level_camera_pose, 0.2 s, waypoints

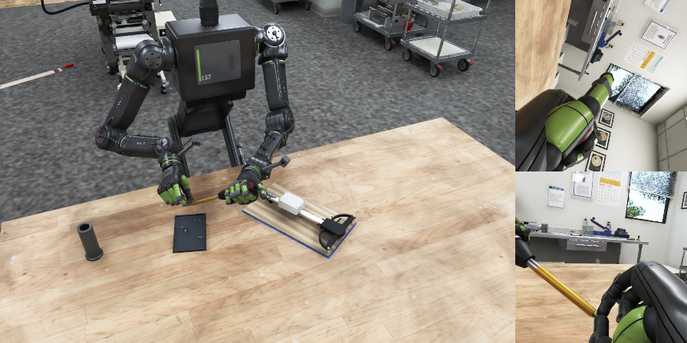R -186 800 848, 50 65 -57, -23 -54 -81, 0, tips 18 41 105, 19 54 107, 7 45 63, -10 43 56, -22 42 51. L -50 655 792, -43 -76 -49, -16 -47 87, 0, tips 66 -95 79, 22 -41 78, 5 -35 70, -11 -34 70, -29 -48 77. Base. Camera 907, 0 62 79, 100 -1 0
R454700462550565443477446419000t500500500i500500500m500500500r500500500l500500500 L488664448457424451484453587000t500500500i500500500m500500500r500500500l500500500 B500500500

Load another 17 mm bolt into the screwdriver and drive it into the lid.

R453700461t500504497i501496498 Lt498499502i500500496m500498496r500499497l500500499
